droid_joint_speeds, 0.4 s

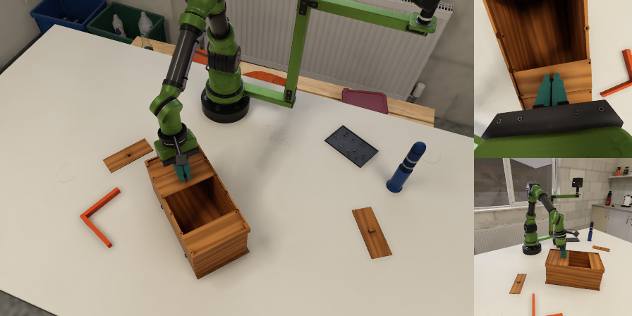R joints -5 13 -3 108 -5 60 110, 408 50 164, 14 15 -98, 76 -64 1, 7. Camera 871 370 1014, -54 -20 -82, -36 93 1

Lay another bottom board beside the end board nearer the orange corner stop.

[0.00, -0.02, 0.00, 0.04, 0.02, -0.03, 0.00, 1.00]
